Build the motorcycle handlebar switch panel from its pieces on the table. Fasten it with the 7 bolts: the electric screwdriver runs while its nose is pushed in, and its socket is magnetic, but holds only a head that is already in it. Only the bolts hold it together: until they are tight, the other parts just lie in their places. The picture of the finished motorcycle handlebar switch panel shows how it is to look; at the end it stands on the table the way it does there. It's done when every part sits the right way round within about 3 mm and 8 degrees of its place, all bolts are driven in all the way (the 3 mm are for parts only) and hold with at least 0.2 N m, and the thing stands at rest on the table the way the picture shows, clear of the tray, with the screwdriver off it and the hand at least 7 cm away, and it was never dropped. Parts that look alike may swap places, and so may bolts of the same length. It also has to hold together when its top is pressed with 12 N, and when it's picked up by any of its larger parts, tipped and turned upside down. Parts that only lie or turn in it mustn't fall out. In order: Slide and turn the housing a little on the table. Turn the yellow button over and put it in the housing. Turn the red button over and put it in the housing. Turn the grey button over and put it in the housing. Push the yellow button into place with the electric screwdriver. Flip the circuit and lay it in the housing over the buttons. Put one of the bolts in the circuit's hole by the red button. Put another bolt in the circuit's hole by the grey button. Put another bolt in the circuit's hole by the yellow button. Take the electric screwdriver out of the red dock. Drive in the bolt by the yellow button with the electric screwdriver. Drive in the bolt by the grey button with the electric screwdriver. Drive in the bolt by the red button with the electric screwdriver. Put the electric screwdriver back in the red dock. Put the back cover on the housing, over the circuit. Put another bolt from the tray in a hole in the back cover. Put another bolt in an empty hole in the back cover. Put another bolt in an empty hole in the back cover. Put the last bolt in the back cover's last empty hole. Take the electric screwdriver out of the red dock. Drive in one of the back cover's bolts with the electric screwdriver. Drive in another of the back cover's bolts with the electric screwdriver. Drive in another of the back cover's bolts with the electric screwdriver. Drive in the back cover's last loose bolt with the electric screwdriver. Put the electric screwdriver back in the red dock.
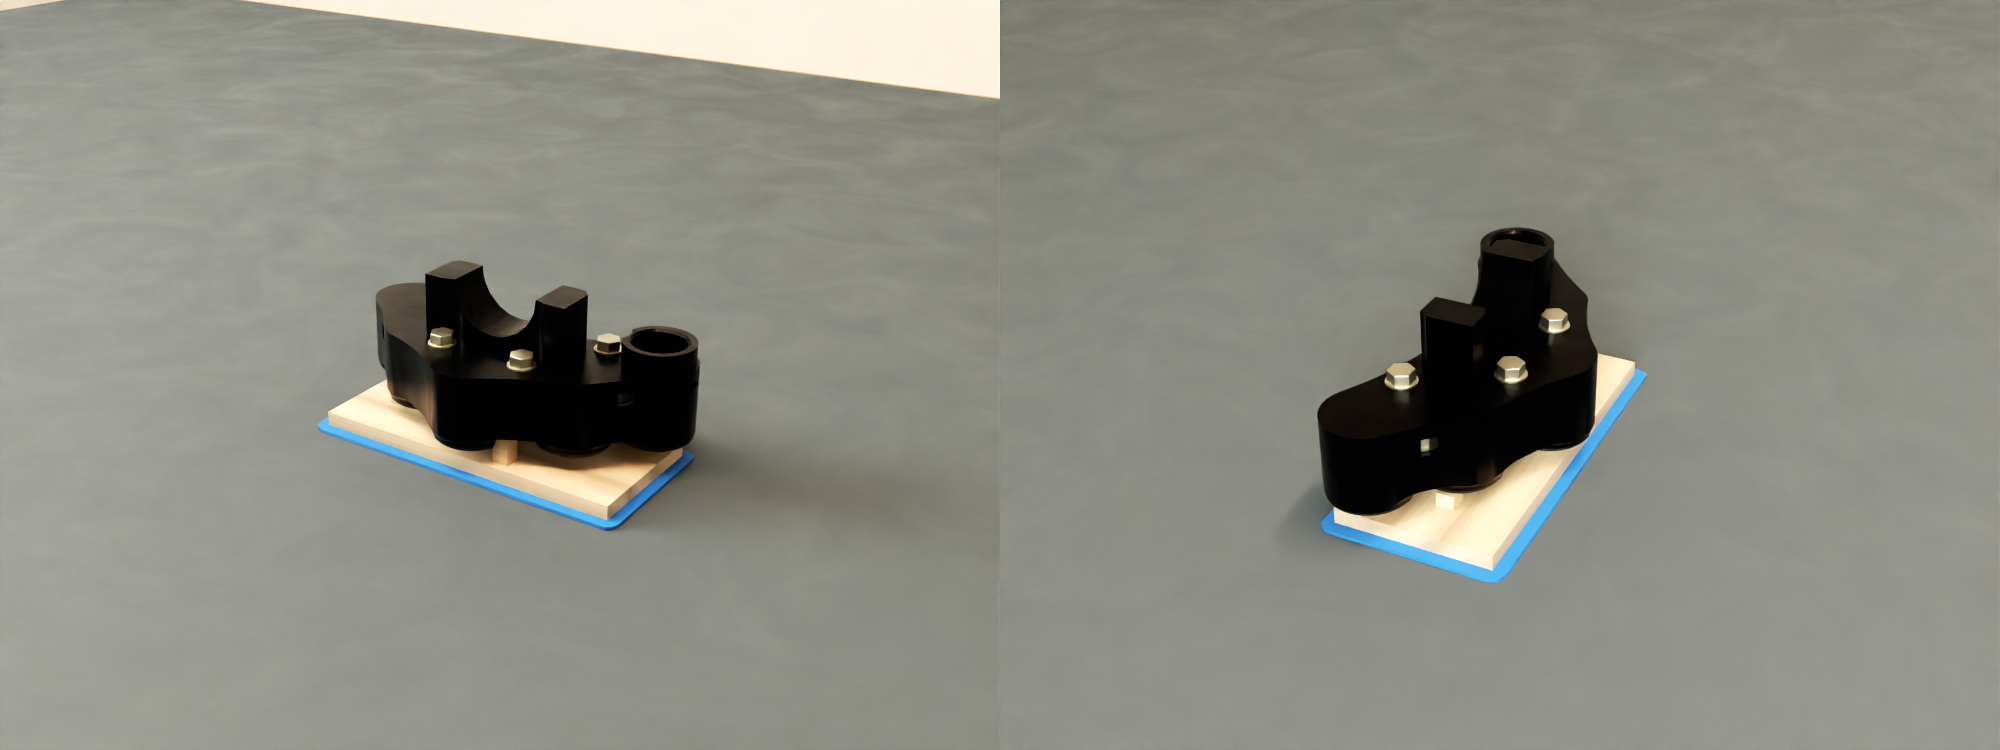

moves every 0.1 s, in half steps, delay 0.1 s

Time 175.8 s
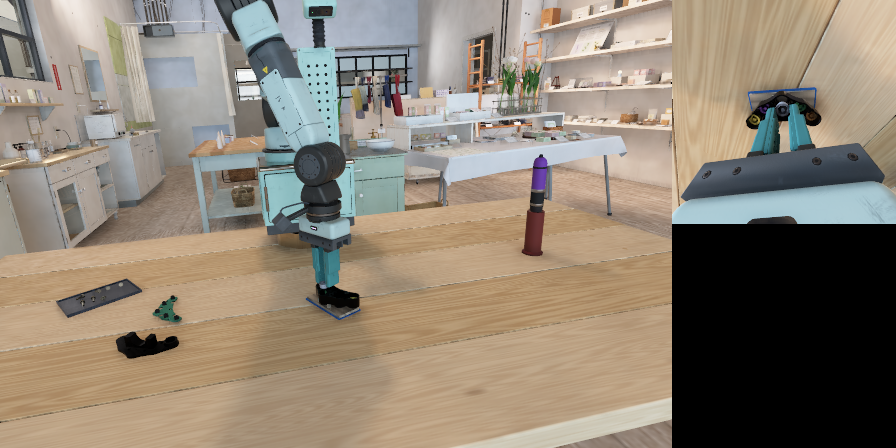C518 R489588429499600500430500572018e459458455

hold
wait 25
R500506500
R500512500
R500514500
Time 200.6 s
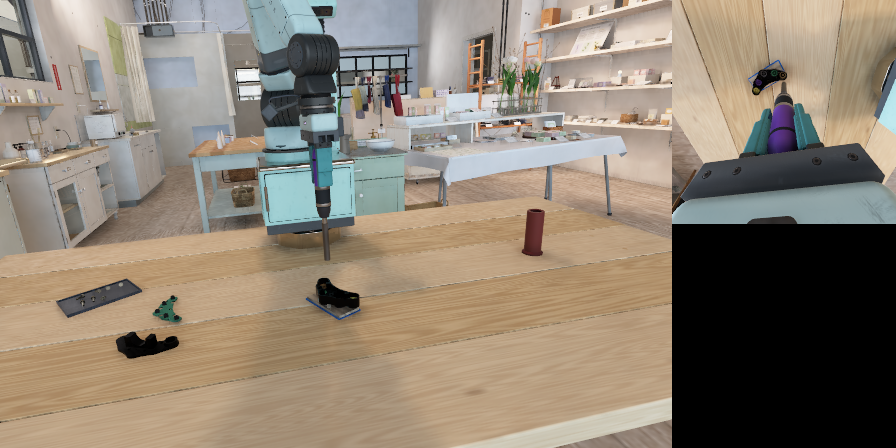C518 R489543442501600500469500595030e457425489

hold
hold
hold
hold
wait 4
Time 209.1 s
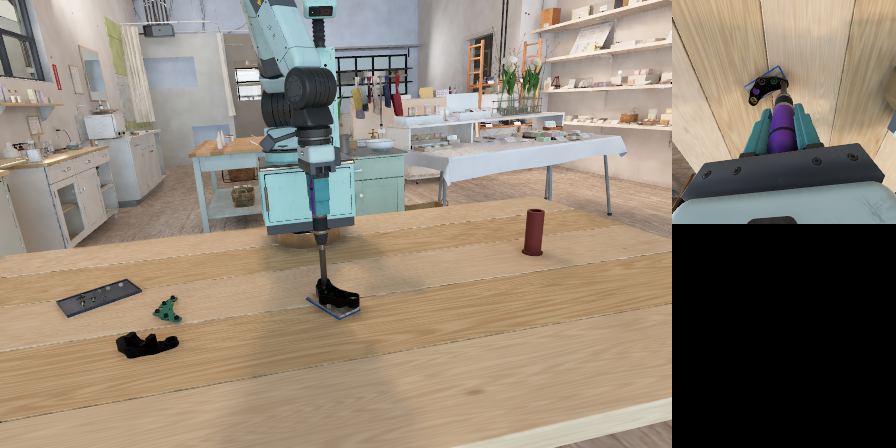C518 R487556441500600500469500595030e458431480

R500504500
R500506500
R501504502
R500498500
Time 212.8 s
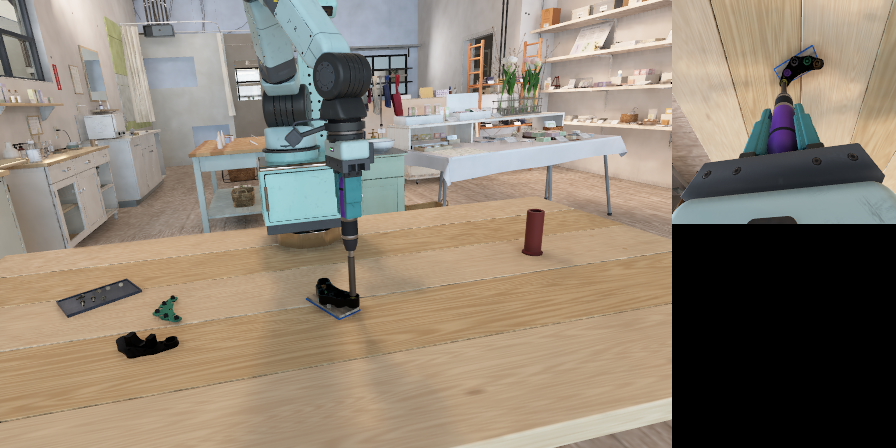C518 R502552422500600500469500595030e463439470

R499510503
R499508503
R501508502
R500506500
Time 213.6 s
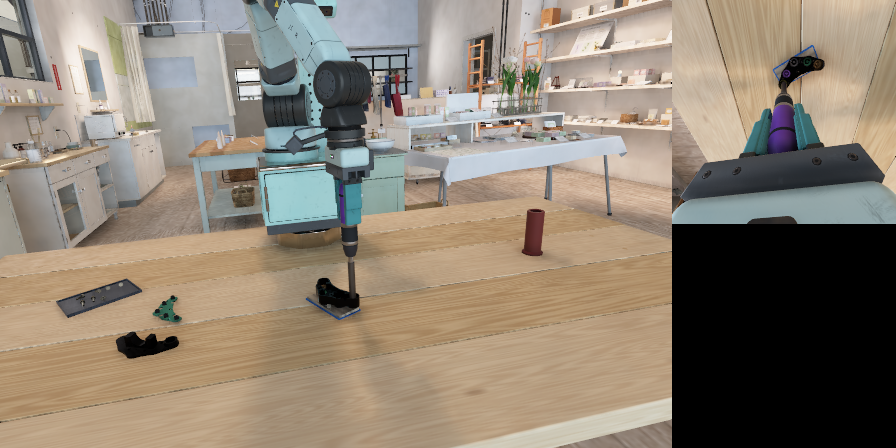C518 R502555423500600500469500595030e464440469

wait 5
R500502500
R500504500
R497506499
R497506499
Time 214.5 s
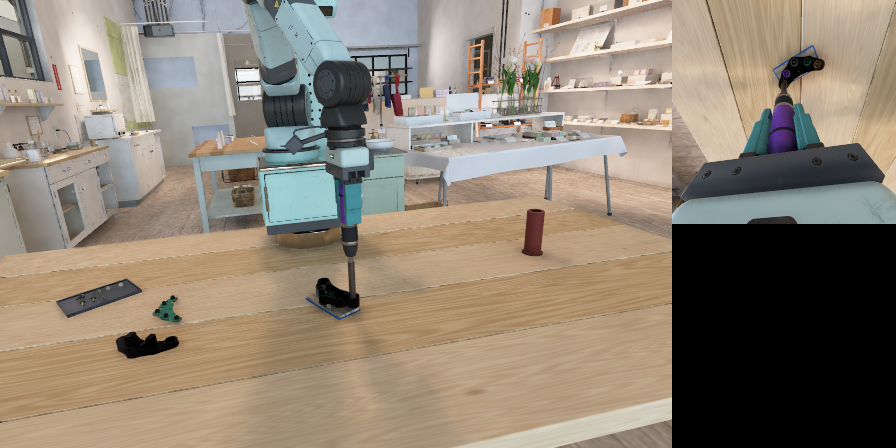C518 R502555422500600500469500595030e464440469

R500506500
R504504500
R504506500
hold
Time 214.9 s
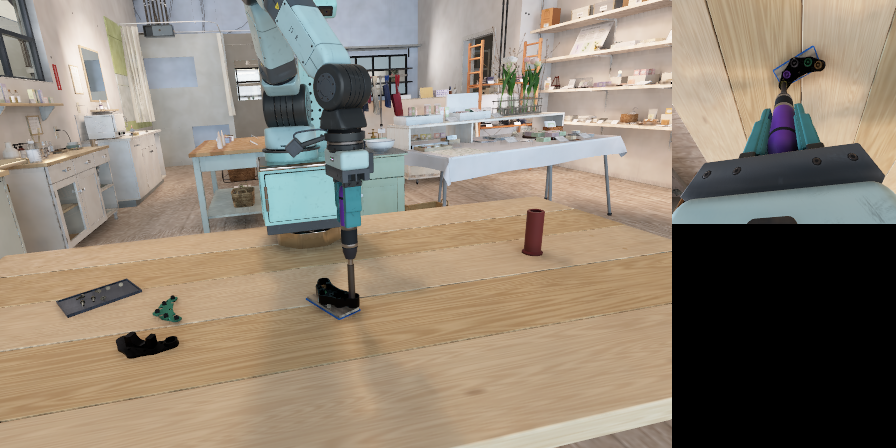C518 R502556422500600500469500595030e464441468

hold
R499502503
hold
hold
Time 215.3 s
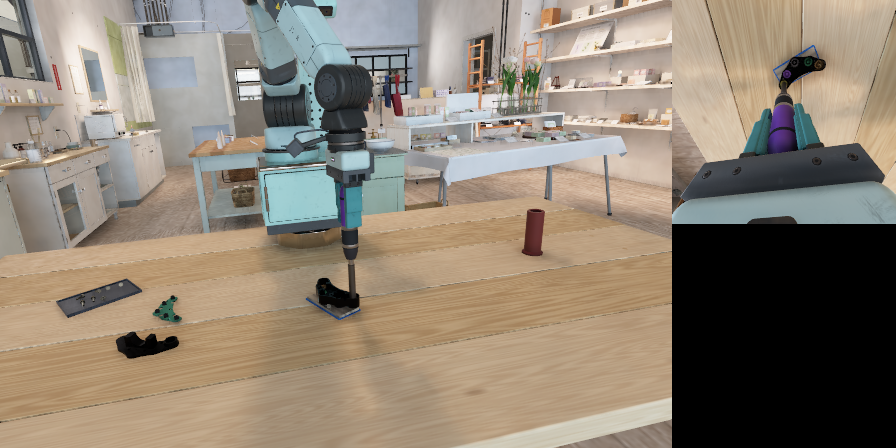C518 R502556422500600499469501595030e464441468

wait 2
Re508500499
R500502500
R500498500
R499494498
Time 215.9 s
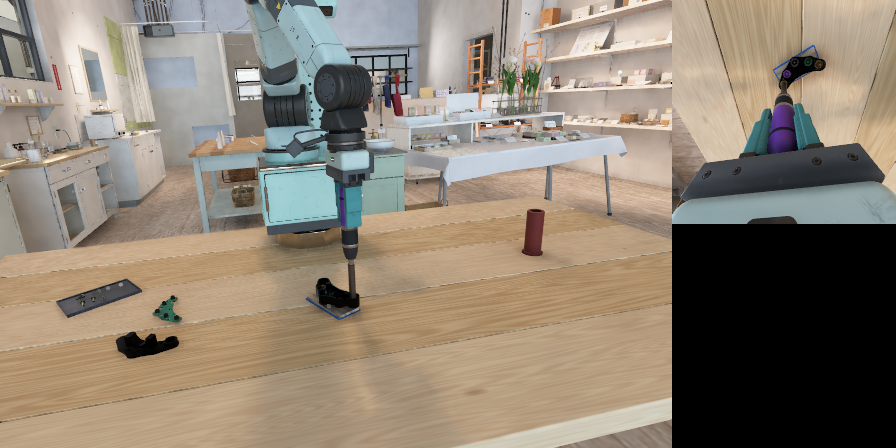C518 R502556422500600500469500595030e465440469

R501490497
R501488497
R499490498
R499492498
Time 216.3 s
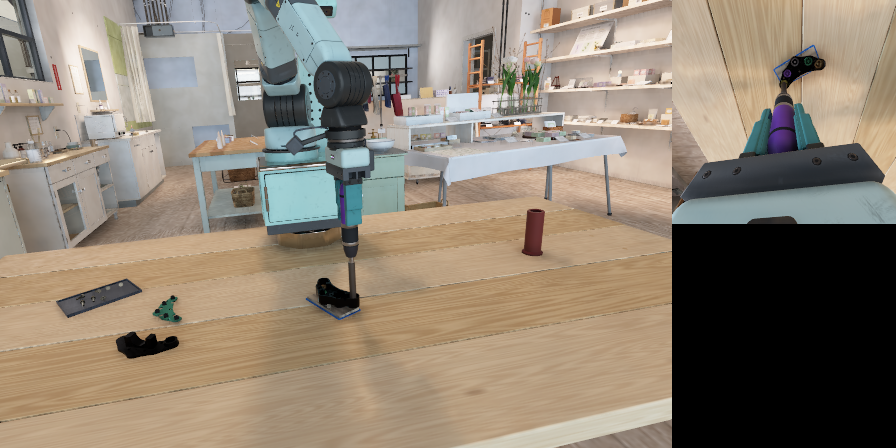C518 R502555422500600500469500595030e465440469

hold
hold
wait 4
R500500504
R500504506
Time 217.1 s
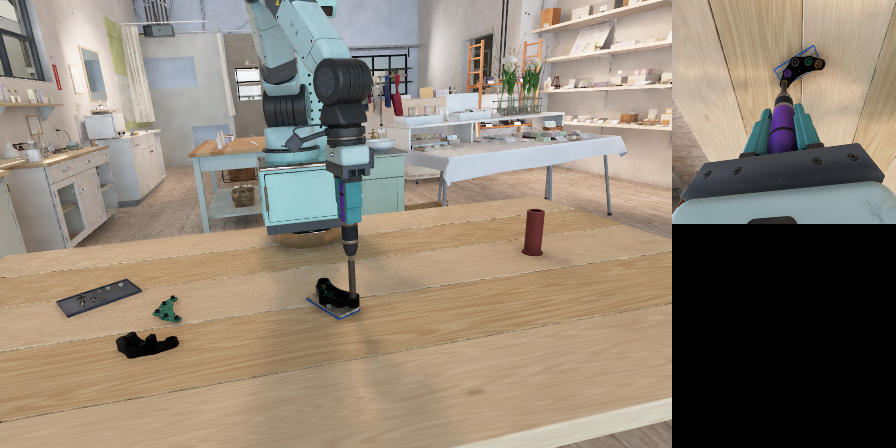C518 R502554422500600500469500595030e465440469

R500504504
R500504500
R500504500
R502504499
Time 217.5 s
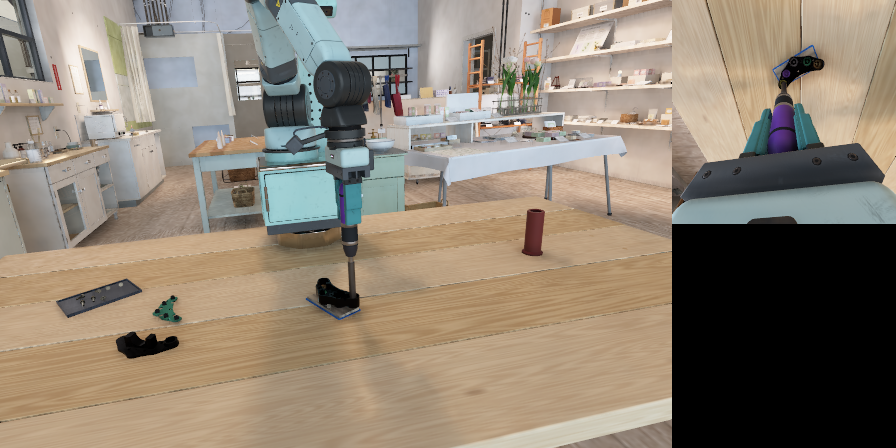C518 R502556423500600500469500595030e465440469

R500504500
R500504500
R500504500
R500498500
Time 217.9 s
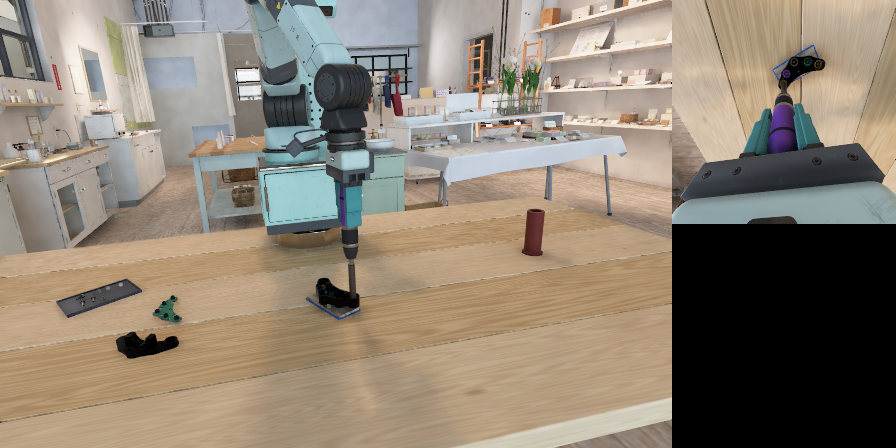C518 R502556423500600500469500595030e465440469

hold
hold
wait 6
R500486500
R502470499
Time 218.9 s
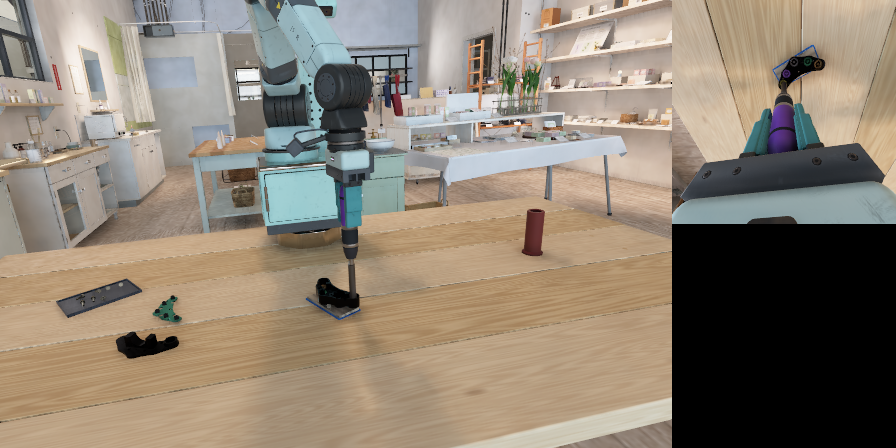C518 R502556423500600500469500595030e465440469

R510452504
R521440513
R548444528
R573458541
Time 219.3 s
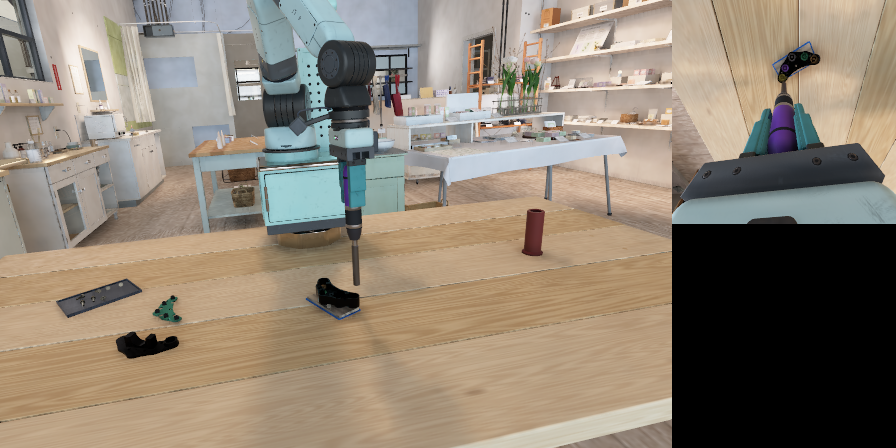C518 R507545425500600500469501595030e466435475

R590468549
R592470550
R593470552
R592470549
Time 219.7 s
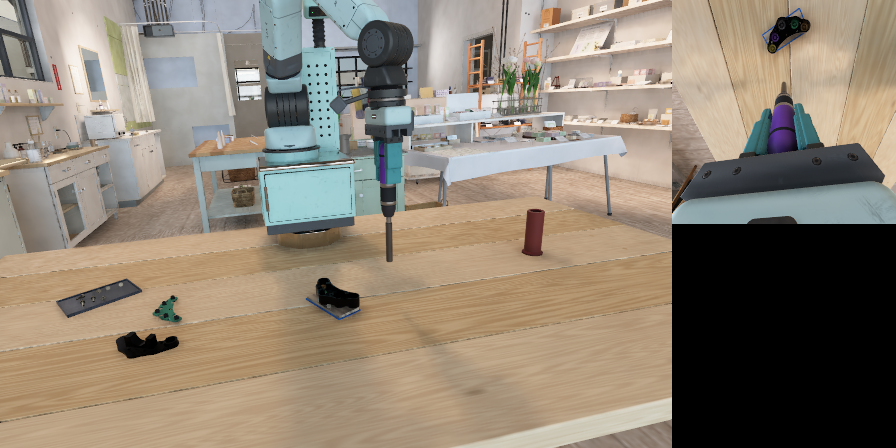C518 R525539435500600500469500595030e476432479

R592472549
R591474547
R594474550
R594474550
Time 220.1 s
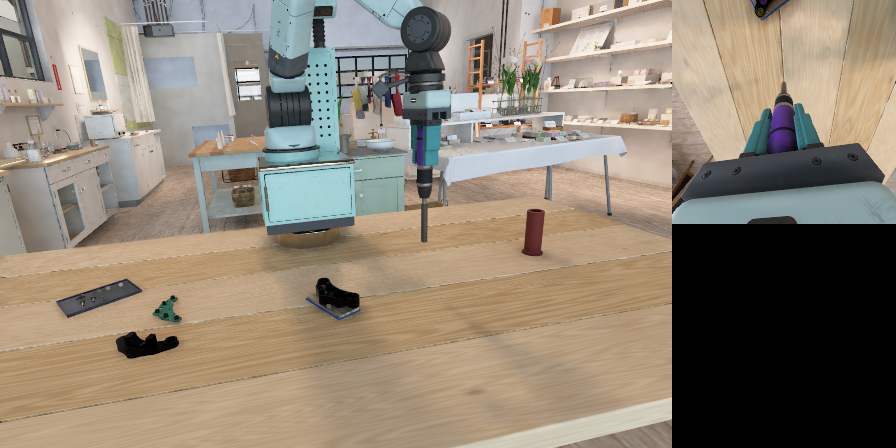C518 R545533445500600500469500595030e485432482

R595476552
R598476553
R596480553
R592484550
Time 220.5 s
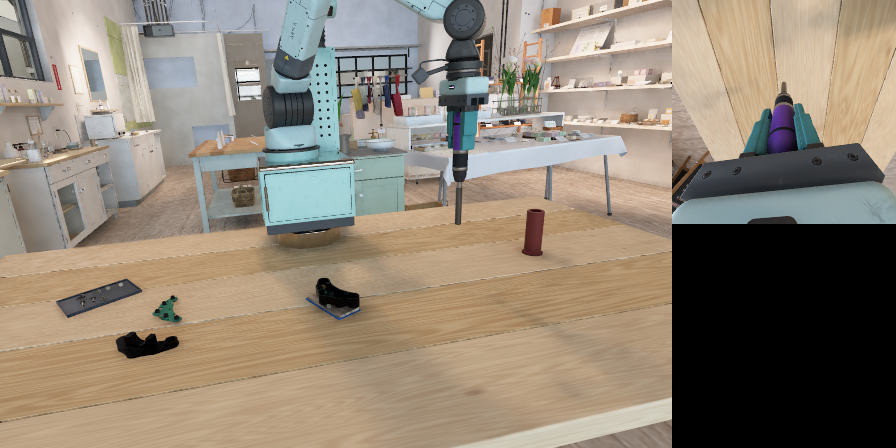C518 R565529456500600500469500595030e497434485

R592490550
R594494550
R598494553
R596492553
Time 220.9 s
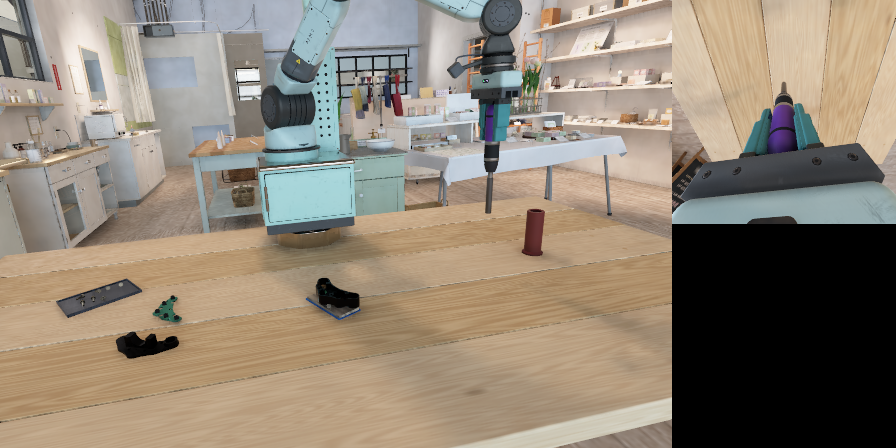C518 R585527466500600500469500595030e510441487

R596492553
R594496550
R586498545
R579498543
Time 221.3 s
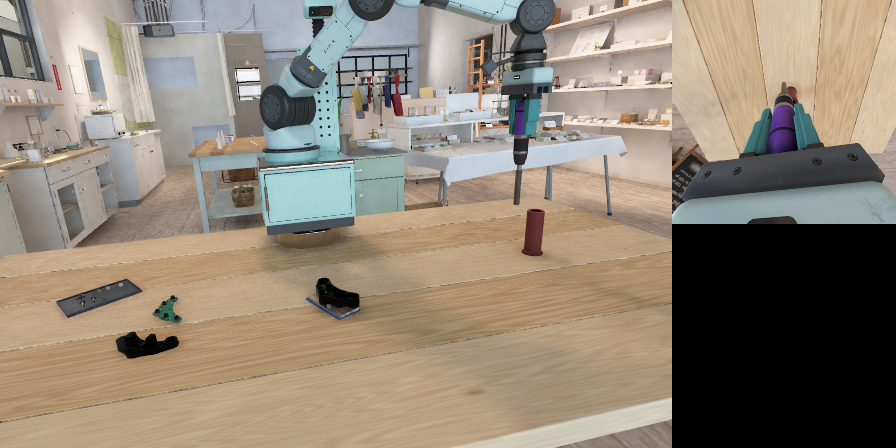C518 R606526478500600500469500595030e525450491

R565502538
R552506531
R531510517
R514512507
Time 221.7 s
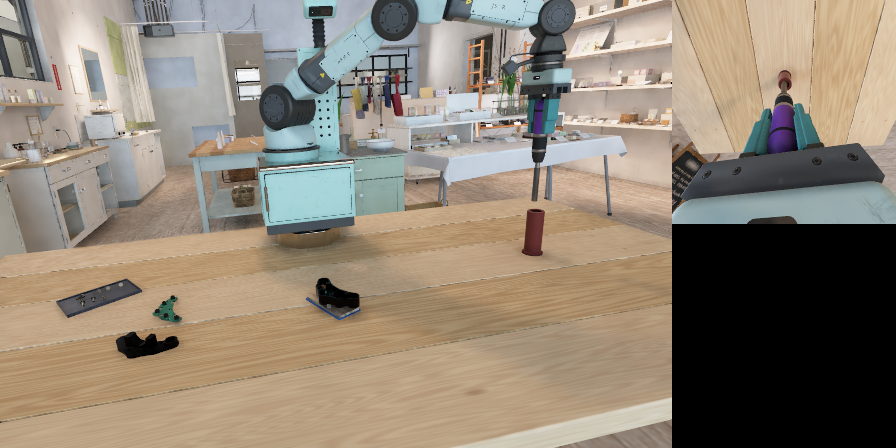C518 R615528483500600500469500595030e535459496

R504508500
hold
hold
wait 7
R500500500
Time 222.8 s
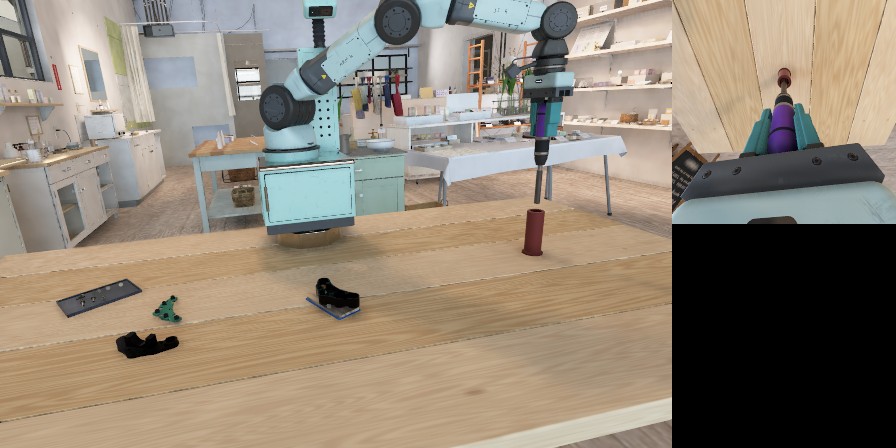C518 R616529483500600500468500595030e535459496

R498512501
R499526503
R501544502
R503554501
R503558501
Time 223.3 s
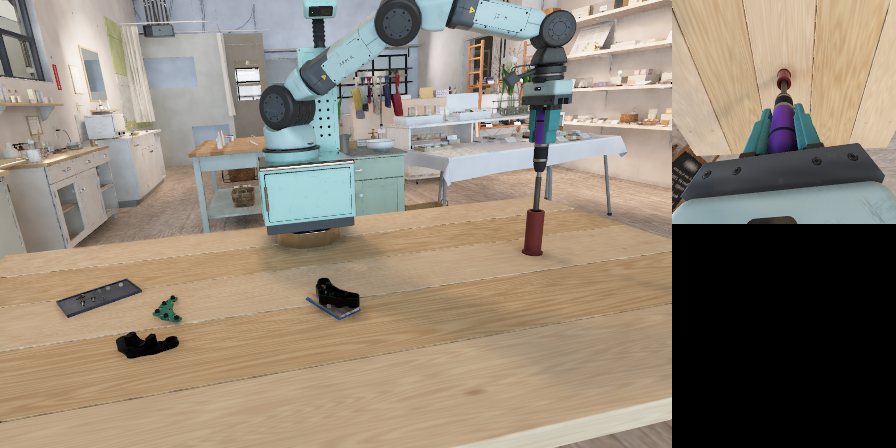C518 R616537483500600500468500595030e536462495

R503554501
R501548502
R499544503
R500538500e504518490
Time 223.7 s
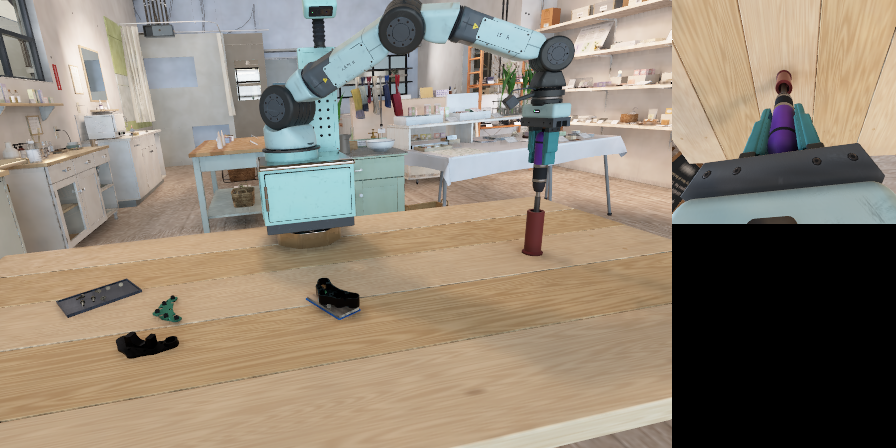C518 R616547484500600500469500595030e538466494

R499532498
R499524498
R498518501
R498516501
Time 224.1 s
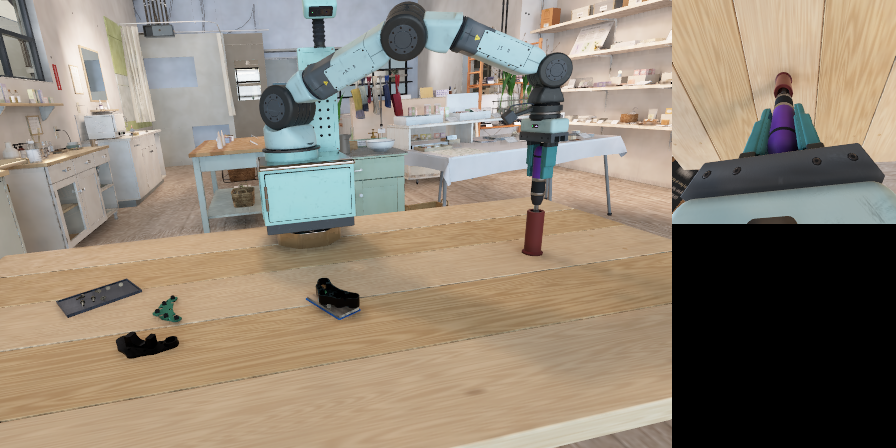C518 R616554483500600500468500595030e539469493

R497516499
R499516498
R502514499
R502512499
